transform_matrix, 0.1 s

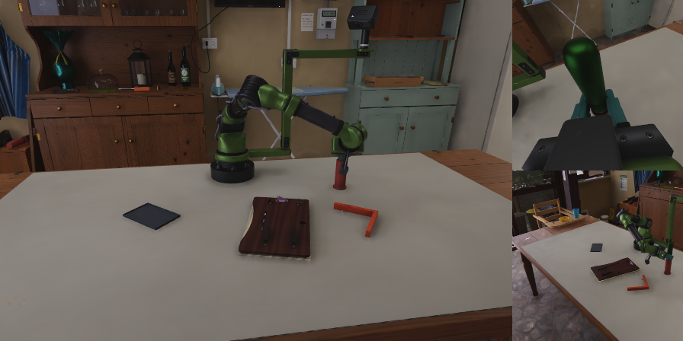R 177 370 134, -83 23 -50, 26 97 1, 32. Camera 1257 -93 507, -92 14 -36, 15 99 0
matrix: -0.490 0.258 -0.833 0.177 0.124 0.966 0.227 0.370 0.863 0.008 -0.505 0.134; gripper: 0.032

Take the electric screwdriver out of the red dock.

matrix: -0.490 0.258 -0.832 0.177 0.125 0.966 0.227 0.370 0.863 0.007 -0.506 0.135; gripper: 0.000
